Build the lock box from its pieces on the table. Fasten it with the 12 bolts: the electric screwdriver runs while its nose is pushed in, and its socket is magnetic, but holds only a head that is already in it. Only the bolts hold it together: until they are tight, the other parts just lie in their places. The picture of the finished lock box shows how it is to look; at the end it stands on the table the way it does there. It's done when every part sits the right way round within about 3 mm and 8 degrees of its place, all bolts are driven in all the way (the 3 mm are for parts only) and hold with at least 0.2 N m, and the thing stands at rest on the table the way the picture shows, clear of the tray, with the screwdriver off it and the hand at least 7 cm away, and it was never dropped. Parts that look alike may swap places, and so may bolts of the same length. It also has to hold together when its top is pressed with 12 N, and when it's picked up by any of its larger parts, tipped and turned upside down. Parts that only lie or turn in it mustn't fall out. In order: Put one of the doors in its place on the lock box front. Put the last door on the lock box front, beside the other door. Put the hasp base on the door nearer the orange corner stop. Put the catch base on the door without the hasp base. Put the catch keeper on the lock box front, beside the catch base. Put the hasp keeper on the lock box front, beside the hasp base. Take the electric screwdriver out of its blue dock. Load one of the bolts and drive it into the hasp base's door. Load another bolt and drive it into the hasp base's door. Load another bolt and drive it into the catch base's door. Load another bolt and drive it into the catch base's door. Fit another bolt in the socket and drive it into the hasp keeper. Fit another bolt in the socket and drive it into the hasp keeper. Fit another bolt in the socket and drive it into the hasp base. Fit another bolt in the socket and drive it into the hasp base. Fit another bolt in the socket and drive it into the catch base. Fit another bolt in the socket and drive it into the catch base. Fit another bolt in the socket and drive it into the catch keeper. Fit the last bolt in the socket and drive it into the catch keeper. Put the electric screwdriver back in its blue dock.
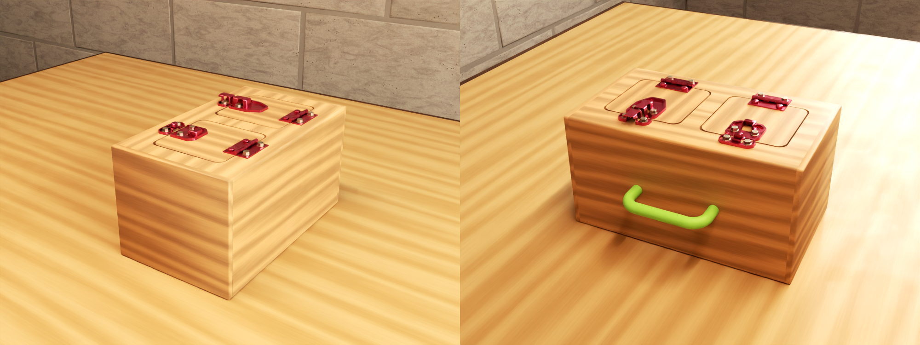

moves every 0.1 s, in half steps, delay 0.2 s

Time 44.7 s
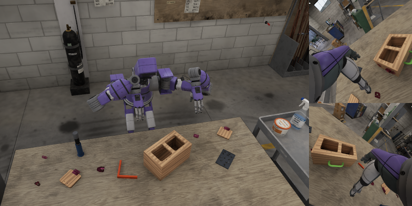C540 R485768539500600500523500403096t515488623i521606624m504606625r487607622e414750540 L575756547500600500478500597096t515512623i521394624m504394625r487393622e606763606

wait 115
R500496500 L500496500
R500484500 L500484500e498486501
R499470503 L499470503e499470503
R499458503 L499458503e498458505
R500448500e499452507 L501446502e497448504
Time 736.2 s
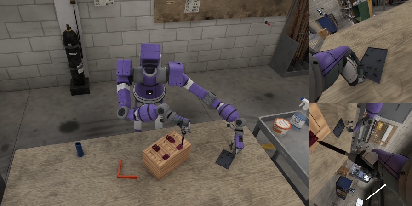C540 R559767489528533410595506532000t565596578i521530572m506527561r489525558e460777545 L652839518474596495482500598007t517469606i518438607m507457574r490460566e615781599

R504504503
R503506501e496494495
R501508502
R498506501
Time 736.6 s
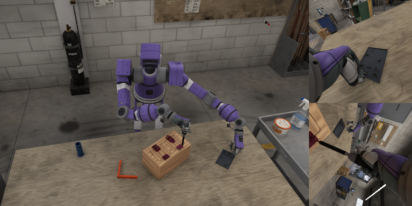C540 R560768490528533410595506532000t565596578i521530572m506527561r489525558e459776545 L652839518474596495482500598007t517469606i518438607m507457574r490460566e615781599

R498506501
R500506500
R500506500
R501504502
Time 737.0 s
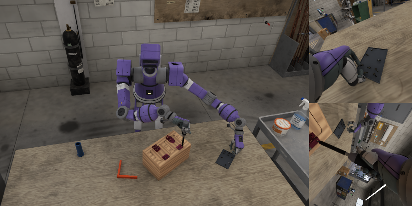C540 R560770489528533410595506532000t565596578i521530572m506527561r489525558e459776545 L652839518474596495482500598007t517469606i518438607m507457574r490460566e615781599

R501504502
hold
R500498500
hold
hold
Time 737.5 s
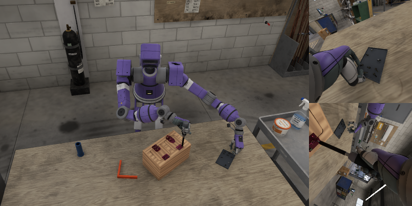C540 R560771490528533410594506532000t565596578i521530572m506527561r489525558e459777545 L652839518474596495482500598007t517469606i518438607m507457574r490460566e615781599

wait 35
R501500502
R504502503
R504502503500500500500
R499502503
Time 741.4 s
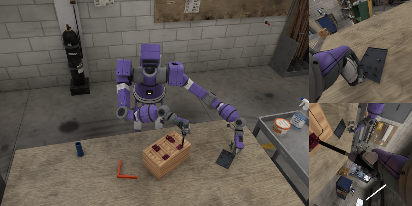C540 R560771490528533410595506532000t565596578i521530572m506527561r489525558e459777545 L652839518474596495482500598007t517469606i518438607m507457574r490460566e615781599

hold
R496500502
R497502499
R498502496
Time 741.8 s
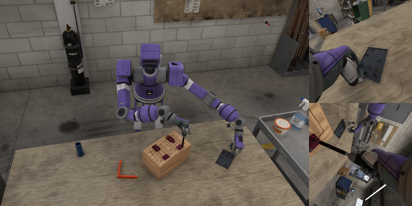C540 R560771490528532410595506532000t565596578i521530572m506527561r489525558e459777545 L652839518474596495482500598007t517469606i518438607m507457574r490460566e615781599

hold
R502500499
R504502500
hold
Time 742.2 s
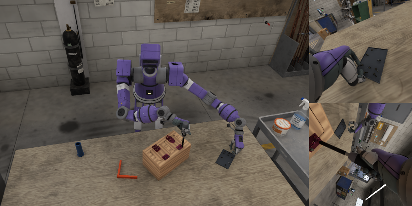C540 R560772489528533410595506532000t565596578i521530572m506527561r489525558e459777545 L652839518474596495482500598007t517469606i518438607m507457574r490460566e615781599

R502502504
R499502503
hold
R498500501
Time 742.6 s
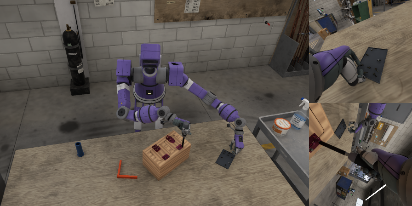C540 R561772490528533410594507532000t565596578i521530572m506527561r489525558e459778545 L652839518474596495482500598007t517469606i518438607m507457574r490460566e615781599

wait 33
R500500500
hold
R502500499
R503500501
R502498504
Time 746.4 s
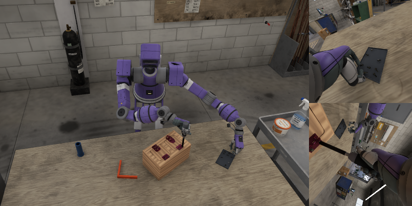C540 R561772490528533410595506532000t565596578i521530572m506527561r489525558e459778545 L652839518474596495482500598007t517469606i518438607m507457574r490460566e615781599

R500498504
R497500504
R496500502
R497500499
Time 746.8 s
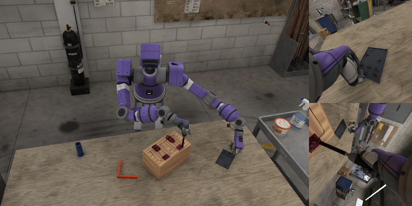C540 R560772490528532410594507532000t565596578i521530572m506527561r489525558e459778545 L652839518474596495482500598007t517469606i518438607m507457574r490460566e615781599

R498500496
hold
R501500497
R504498500
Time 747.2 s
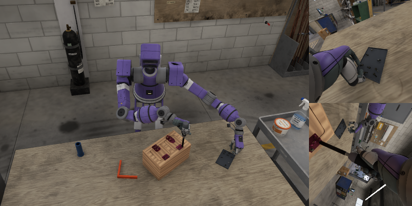C540 R560772490528533410595506532000t565596578i521530572m506527561r489525558e459778545 L652839518474596495482500598007t517469606i518438607m507457574r490460566e615781599

R505500502
R503500505
R498500505
R495500504
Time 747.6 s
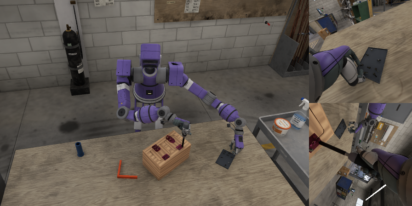C540 R561772490528533410594507532000t565596578i521530572m506527561r489525558e459777545 L652839518474596495482500598007t517469606i518438607m507457574r490460566e615781599

R495500503
R496500500
R498500496
R501500497
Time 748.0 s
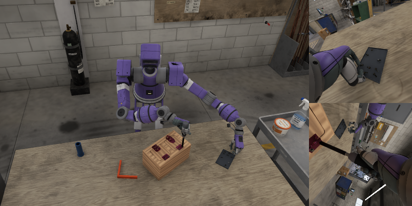C540 R560772490528532410595506532000t565596578i521530573m506527561r489525558e458778546 L652839518474596495482500598007t517469606i518438607m507457574r490460566e615781599

R503500501
hold
hold
hold
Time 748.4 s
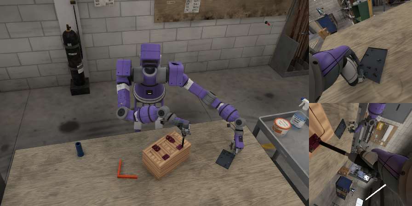C540 R560772490528533410595506532000t565596578i521530572m506527561r489525558e459778546 L652839518474596495482500598007t517469606i518438607m507457574r490460566e615781599

hold
Re495490494
hold
hold
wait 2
